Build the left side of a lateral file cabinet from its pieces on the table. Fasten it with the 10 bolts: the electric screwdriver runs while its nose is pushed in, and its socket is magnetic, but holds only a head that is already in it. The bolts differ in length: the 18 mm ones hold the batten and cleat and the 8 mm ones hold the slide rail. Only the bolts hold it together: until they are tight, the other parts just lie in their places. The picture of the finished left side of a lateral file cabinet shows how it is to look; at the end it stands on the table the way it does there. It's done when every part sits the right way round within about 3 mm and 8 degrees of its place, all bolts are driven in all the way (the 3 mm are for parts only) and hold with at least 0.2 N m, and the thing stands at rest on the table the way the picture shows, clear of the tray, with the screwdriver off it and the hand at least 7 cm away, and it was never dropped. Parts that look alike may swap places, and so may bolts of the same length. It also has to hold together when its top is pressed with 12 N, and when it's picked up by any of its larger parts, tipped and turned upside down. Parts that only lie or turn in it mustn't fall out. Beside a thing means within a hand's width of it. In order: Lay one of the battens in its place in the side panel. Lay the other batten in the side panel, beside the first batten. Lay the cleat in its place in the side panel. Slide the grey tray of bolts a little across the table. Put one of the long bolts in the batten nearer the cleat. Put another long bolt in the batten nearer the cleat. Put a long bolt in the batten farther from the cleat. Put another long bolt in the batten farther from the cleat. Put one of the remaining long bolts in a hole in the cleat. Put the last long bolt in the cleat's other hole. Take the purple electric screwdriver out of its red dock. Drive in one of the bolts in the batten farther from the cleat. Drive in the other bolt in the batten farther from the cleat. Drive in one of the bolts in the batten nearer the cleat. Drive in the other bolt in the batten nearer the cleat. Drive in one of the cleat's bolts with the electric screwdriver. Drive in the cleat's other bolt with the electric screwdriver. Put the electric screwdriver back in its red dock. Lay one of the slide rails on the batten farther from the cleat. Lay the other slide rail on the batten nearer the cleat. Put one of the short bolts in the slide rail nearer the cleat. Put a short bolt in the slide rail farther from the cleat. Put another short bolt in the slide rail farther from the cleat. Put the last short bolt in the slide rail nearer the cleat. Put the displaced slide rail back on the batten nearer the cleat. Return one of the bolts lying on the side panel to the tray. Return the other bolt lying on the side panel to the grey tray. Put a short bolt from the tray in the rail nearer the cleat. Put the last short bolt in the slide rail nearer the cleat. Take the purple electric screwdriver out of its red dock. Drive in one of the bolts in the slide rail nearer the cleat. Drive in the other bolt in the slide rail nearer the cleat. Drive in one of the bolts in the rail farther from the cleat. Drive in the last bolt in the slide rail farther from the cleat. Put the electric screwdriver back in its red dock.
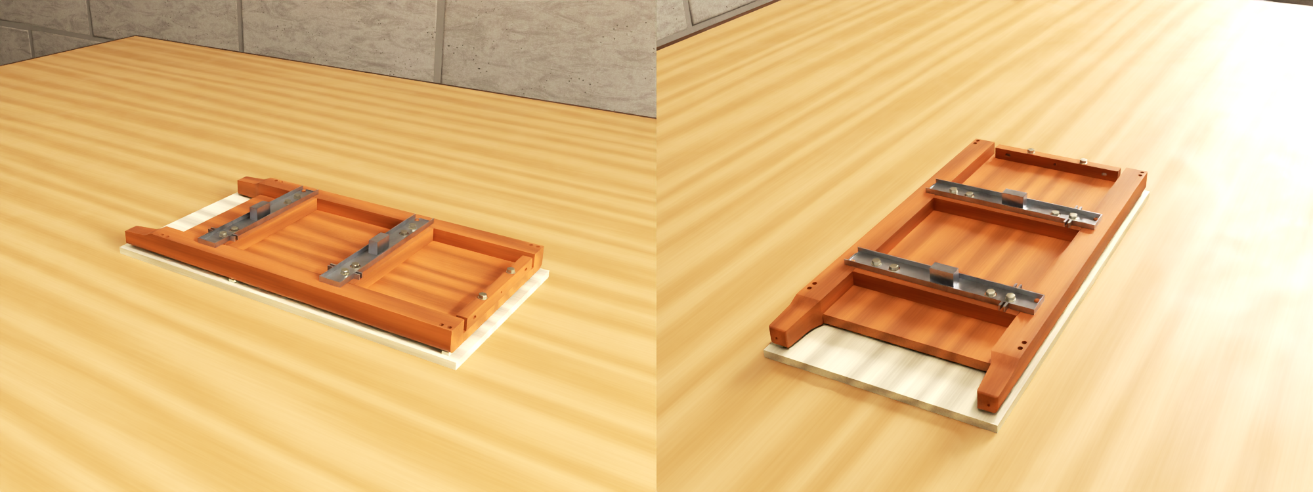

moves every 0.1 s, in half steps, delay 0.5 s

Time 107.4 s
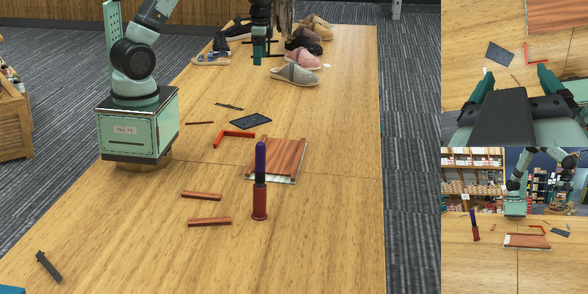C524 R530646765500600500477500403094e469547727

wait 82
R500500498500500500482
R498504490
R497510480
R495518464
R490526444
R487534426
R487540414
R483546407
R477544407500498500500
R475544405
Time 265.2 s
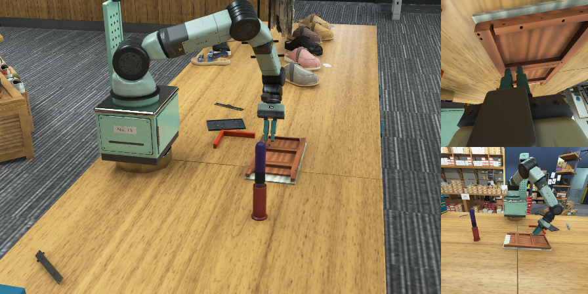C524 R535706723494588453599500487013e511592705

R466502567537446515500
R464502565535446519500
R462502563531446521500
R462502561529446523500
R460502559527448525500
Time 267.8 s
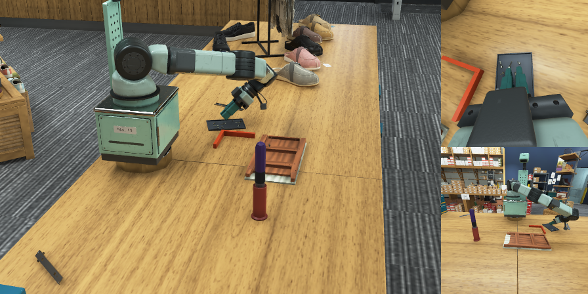C524 R495708784428567482475500597010e511637725

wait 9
R500502500
R500506498
R498512498500498500500
R498518498
R498520498
R498514500
R500508500
R500506500
hold
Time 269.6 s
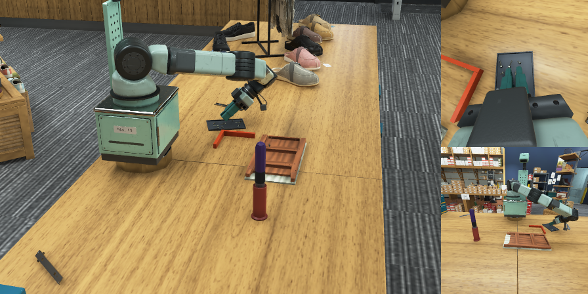C524 R495710784428567481475500597010e510639725

hold
hold
hold
hold
hold
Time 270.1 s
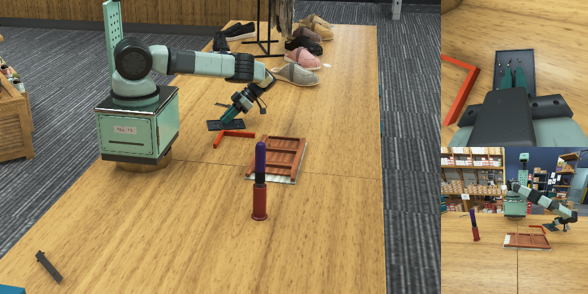C524 R495713784428567481474500597010e510640726

hold
hold
hold
R500500500500500500497
R500500500500500500505
hold
R500500500500500500505
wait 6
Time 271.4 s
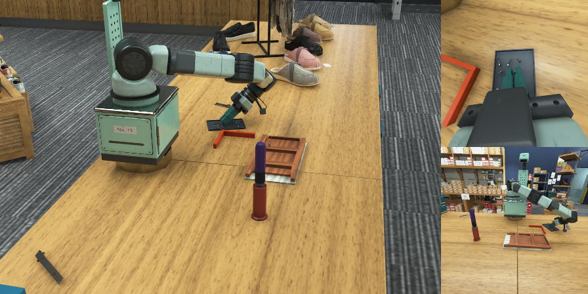C524 R495713784428567481475500597007e510640726

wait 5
R500492500
R502484500500502498500
R510474488500510494500
R519470473502520488500
R535472457503534476500e526450391
R546478444503546468500
R550480438499552466500
R552482436495556464500
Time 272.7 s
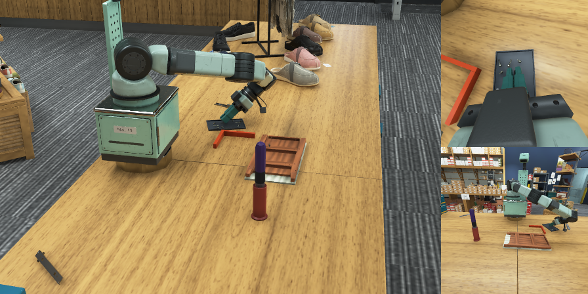C524 R495711783429568482476500597006e511637722

R552484438493554464500
R552486438489552466500
R552488438485554467500e480416455
R552490438481554469500
R552492438477554471500
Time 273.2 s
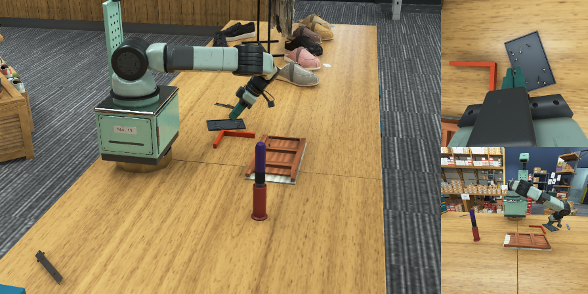C524 R506704770448585507515501599006e515619691

R554494438473556473500
R554496440471556475500
R554498440469554477500e492458544
R556500442467554481500
R558502442463556485500
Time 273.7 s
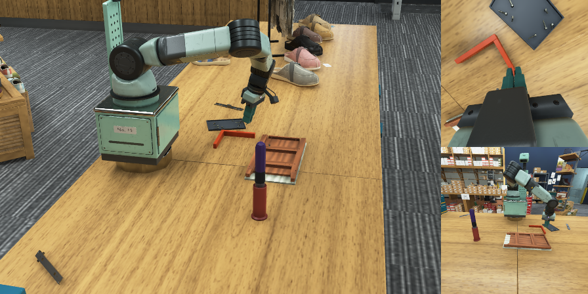C524 R521701753483598513562500579006e510596681

R558502442462556489500
R556502442464554493500
R558504442464554495500
R556506446464550499500
R546510454468542503500e519570535
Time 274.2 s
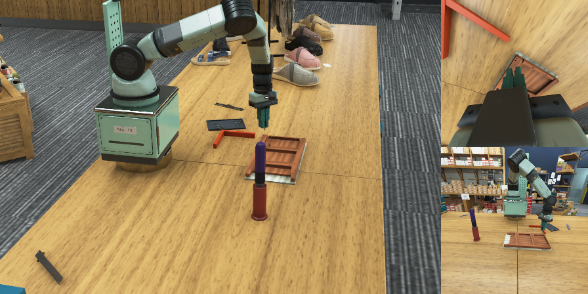C524 R536701737505599487593500537006e508586693

R537514463476534503500
R521518479486520502500
R508518494
R502512498
hold
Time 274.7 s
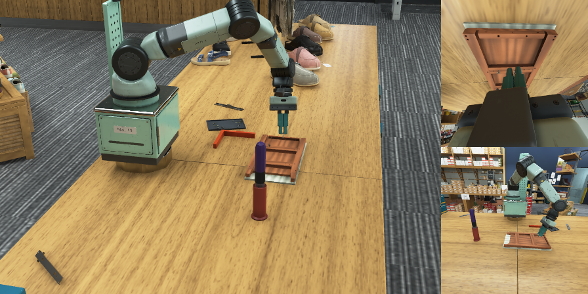C524 R552702722494589454599500488006e512598705

R500502500500500500500
R500502500
hold
hold
hold
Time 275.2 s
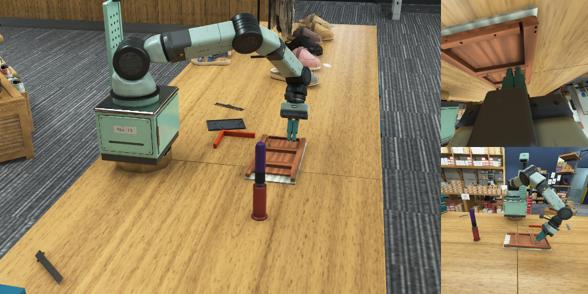C524 R556705718487584448597500475006e514606707

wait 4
R500502496
R498504492
R498504490
R498502490
R498504490
R498504490
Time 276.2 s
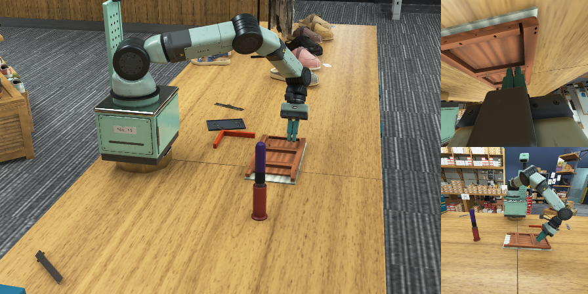C524 R556706717487584448597500475006e514606707

R498504494
hold
R500502500
R500502500
R500502500
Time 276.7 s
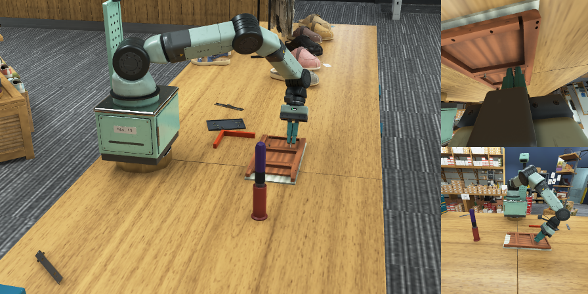C524 R555707715487584448597500475006e514605706

R500502500
R500504500
hold
R500502500
R500502500
R500504500
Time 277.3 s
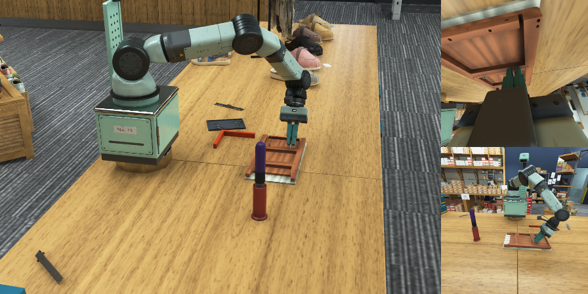C524 R555707714487584448597500475006e514606706

hold
R500502500
R500502500
R500504500
hold
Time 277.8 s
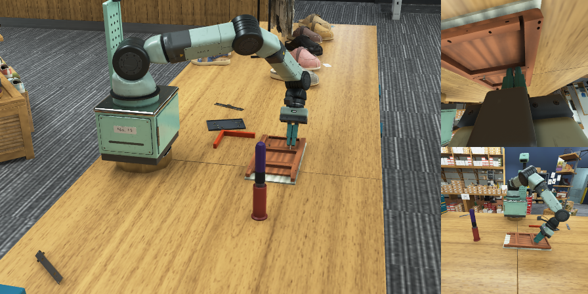C524 R555708714486584448597500475006e514607706

hold
hold
hold
hold
hold
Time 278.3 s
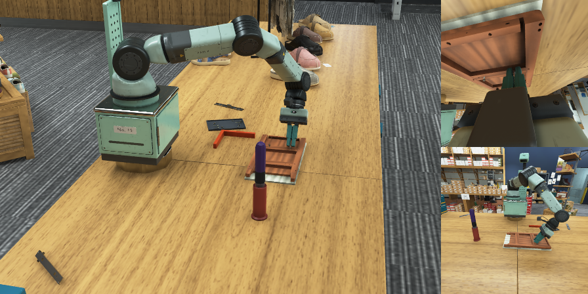C524 R555709714486584448597500475006e514607706

R500500500500500500514
R500500500500500500507
hold
hold
hold
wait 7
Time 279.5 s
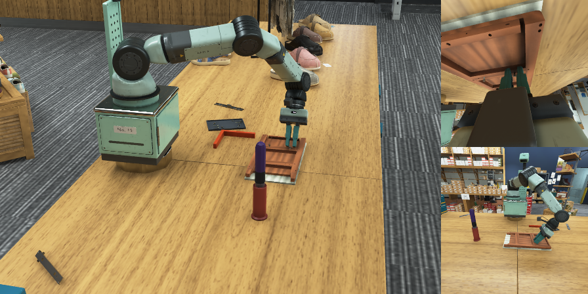C524 R555709714487584448597500475013e514607706

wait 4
R500498500
R500488500
R494482508504494498500
R481484527514482496500
R464492545526470497500
R452498562536460497500e485444461
R442502572542454499497
R435504576544450504507
R431504580546448508514
R429502581544450512500
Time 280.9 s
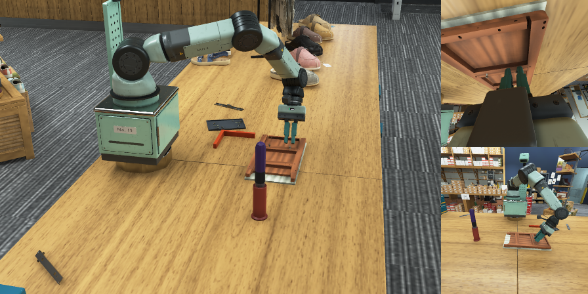C524 R552706718493588453599500484013e512598703

R427500581545450516486e502524442
R427502579543448521500
R427502577541448525500
R423500575537448529500
R424500571533450531500e515600473
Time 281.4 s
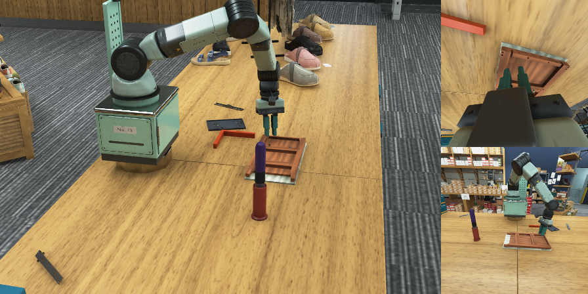C524 R535707738503600491596500529025e509589691

R420498571531450535500
R420496567527450537500
R420496565523450539500
R426498561519452539500
R440502548513462532500
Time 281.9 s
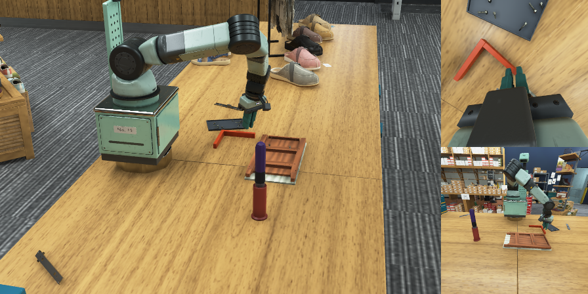C524 R514707759477595523570500571010e513608680

R455506534509472524500
R477512517504484514500e497540532
R490514506
R498510502
R500504500500500500500
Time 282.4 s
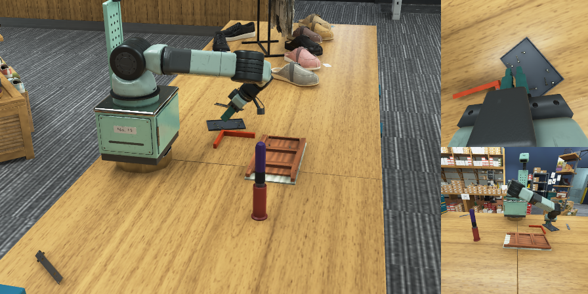C524 R493706776436574521531500595010e515632692

hold
hold
hold
hold
hold
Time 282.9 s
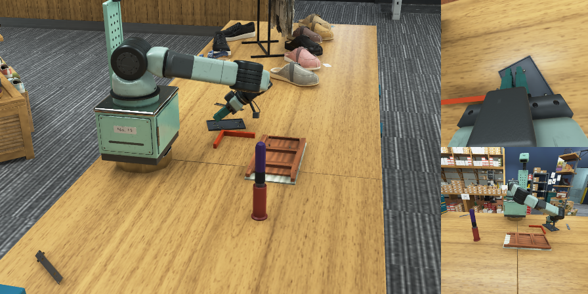C524 R488708779428567516522500598010e514638696

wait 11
R500506500
R498512500
R498518500
R500520500
R500516502
R500510502
R500506500
R500504498
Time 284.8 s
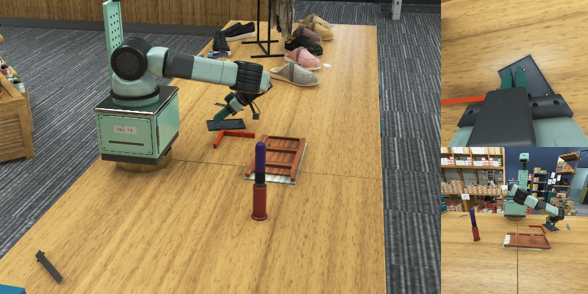C524 R488710779427567516521500598010e514639697

hold
R500500500
hold
hold
hold
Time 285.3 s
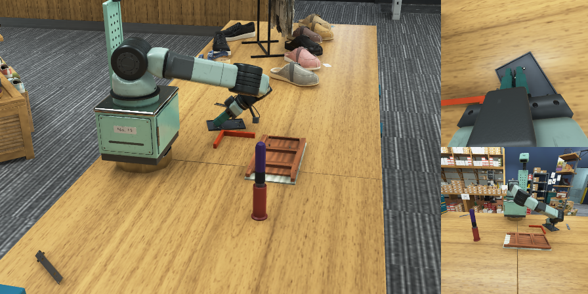C524 R488713780427567516522500598010e514641698

hold
hold
hold
R500500500500500500497
hold
hold
R500500500500500500497
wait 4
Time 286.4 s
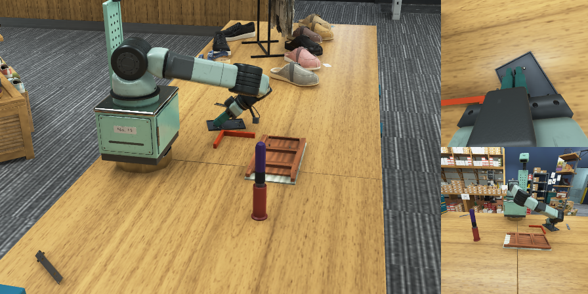C524 R488714779427567516522500598007e514641698

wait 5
R500494500
R500484500
R506478486498508494500
R513474468496516486500
R524478445493526478500e499438418
R531482427487538470500
R537486415483544467500
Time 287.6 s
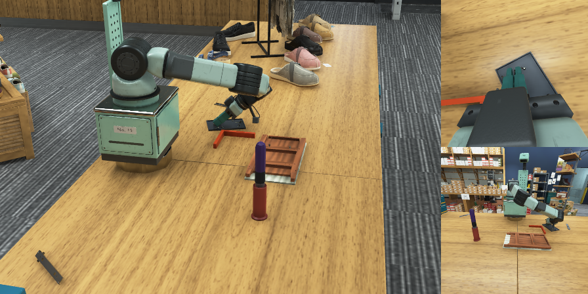C524 R488712779427567516522500598006e514640697

R541488409479546465500e477384425
R541490409477546465500
R539490411473546469500
R539492413471546473500
R541494411467548473500e473392531
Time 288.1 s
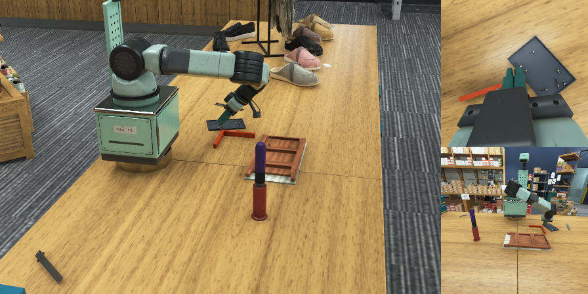C524 R495707764451583526548501588006e513620677

R539494415465546477500
R539492415463546479500
R543494412461548483500
R543496412460548487500e497480532
R543496414458546489500
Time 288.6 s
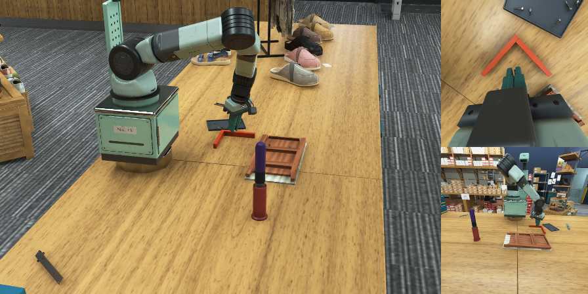C524 R506704739489598516581500558006e505588674

R543496414458546493500
R545496414458546497500
R545500418460544501500
R538504429464540503500e522542511
R530508441470532505500
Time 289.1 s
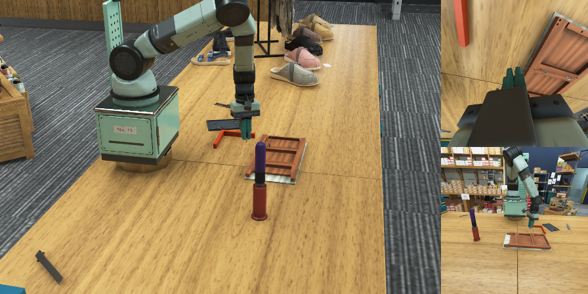C524 R518703715503598481598500518006e502577684

R519512461480520505500
R510514486492508502500
R502512498
R500506500
hold
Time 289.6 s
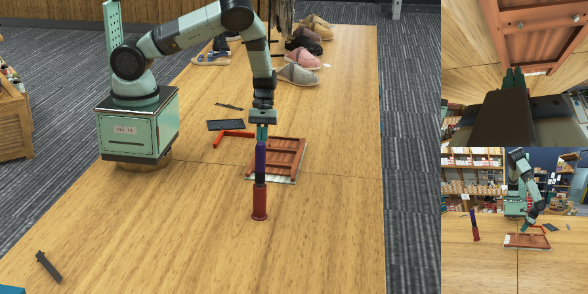C524 R529703695489586450598500479006e507585688

hold
hold
hold
hold
hold
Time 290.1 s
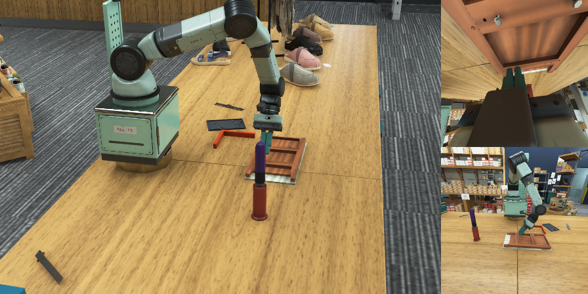C524 R530705693487584448597500475006e509588689

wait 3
R500502498
R498504494
R498504492
R498504492
R498504492
R498504492
R498504494
hold
R500502498
hold
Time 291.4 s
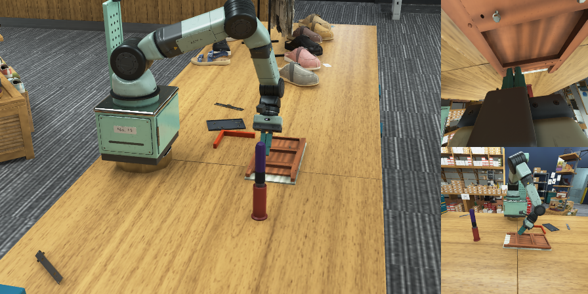C524 R530706691487584448597500475006e509589688

R500504500
hold
R500502500
R500502500
hold
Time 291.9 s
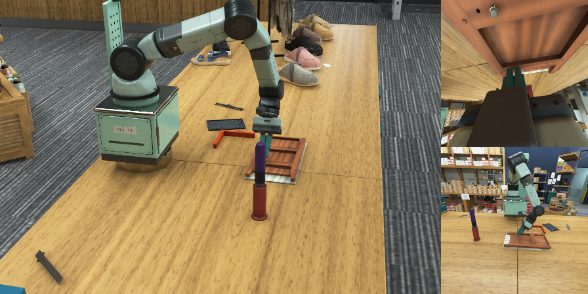C524 R529707690487584448597500475006e509589687

R500502500
R500504500
hold
R500502500
R502502500
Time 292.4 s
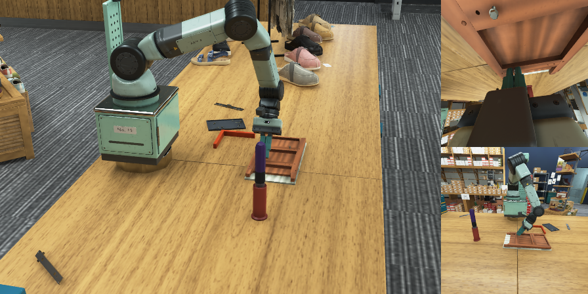C524 R529708690487584448597500475006e509590687

hold
R500502500
hold
R500502502
hold
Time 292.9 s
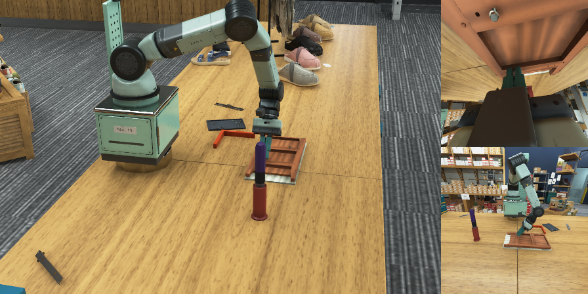C524 R529709690487584448597500475006e509590687

R500500500
hold
R500500500500500500507
hold
hold
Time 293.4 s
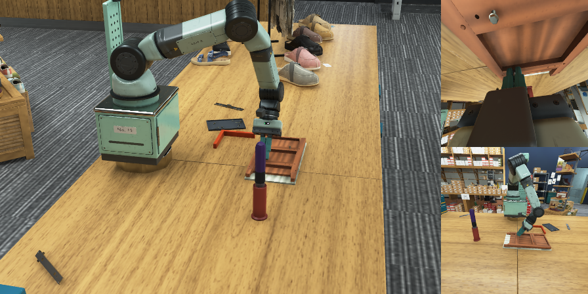C524 R529709690487584448597500475006e509591688

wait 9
R500498500
R500490500500502500500
R500482504502506498500
R495482520508518496500
R489488538514534496500
R488494554520550491500
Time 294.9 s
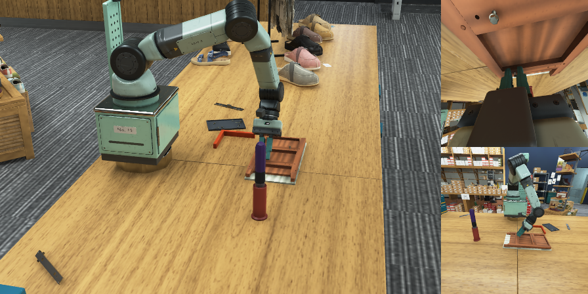C524 R529709690487584447597500475013e509591688

R488500564524558487503e493496474
R488504568523562483500
R488506566519562481497
R488504568517564479500
R490502566517562477500
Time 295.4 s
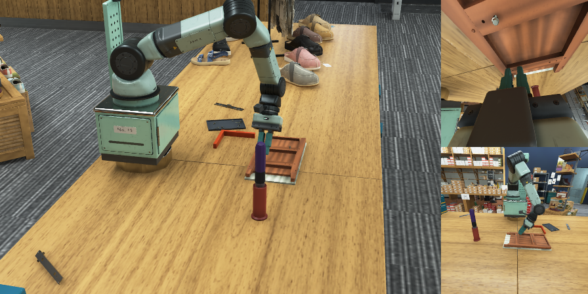C524 R528705696480588457590499457013e508587685

R492502568513564474500e491470524
R492502566509562474500
R494502562507562474500
R494502560503562474500
R496500554499556476500
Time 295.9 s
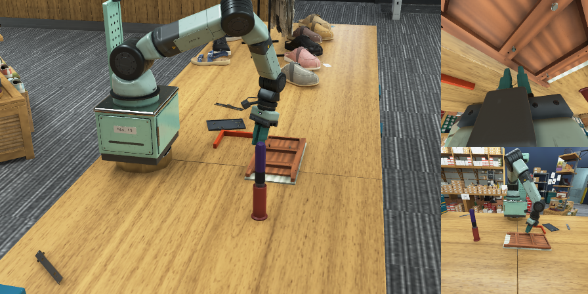C524 R525706715481597488551499414011e506583684

R496498548497552476500
R496498546495552476500
R498500546493552478500
R496498548491554478500
R494498552487558476500
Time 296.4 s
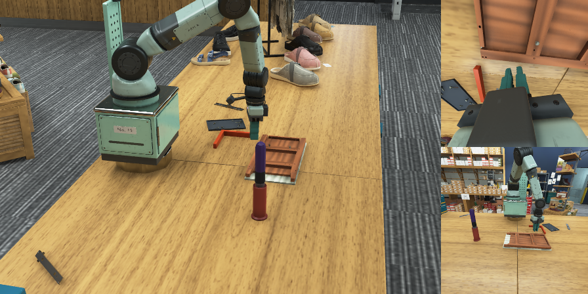C524 R523707732503600499495499400011e500573710

R492498552481562477500e437528598
R490500554479564479500
R488500550477562483500
R484500553475564485500
R482500553476562487500
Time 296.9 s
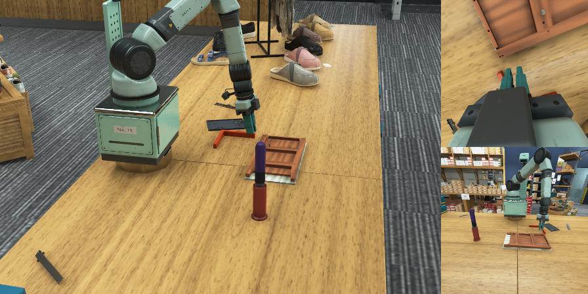C524 R521707745521597487447500415011e482573750

R480498555474562491500
R480498553472562495500
R478500551472562499500
R478500549474558501500
R481502543478548503500
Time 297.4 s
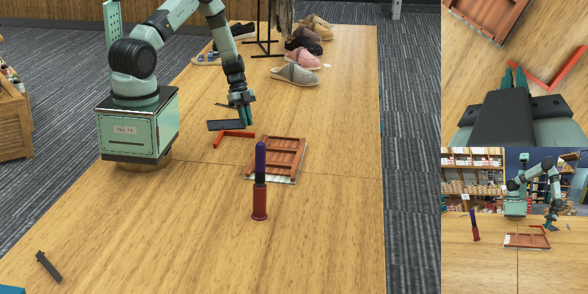C524 R518706759520587454408500461011e473585767

R485506533484538505500
R493512516490522504500
R500514504496508502500
R500510500
hold
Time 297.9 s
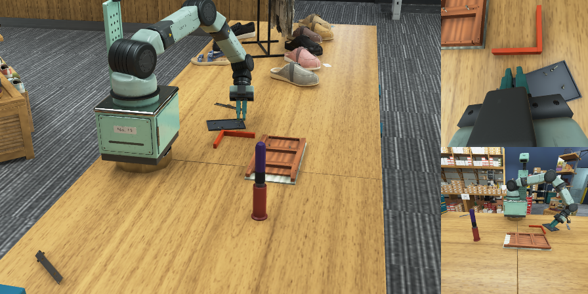C524 R512706774489572431401501517011e476610773

R500502500500500500500
R502500500
hold
hold
hold
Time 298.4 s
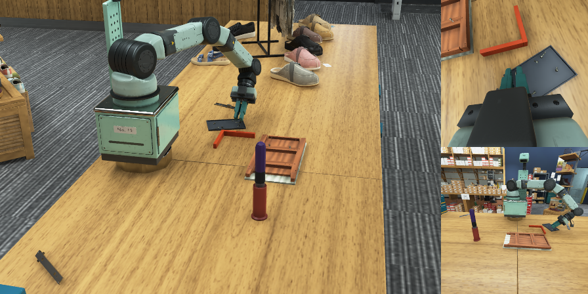C524 R510708777478567429405500530011e478619773

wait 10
R500502500
R500510500500502500500
R500518500500504500500
R500520500
R500520500500502500500
R500514500
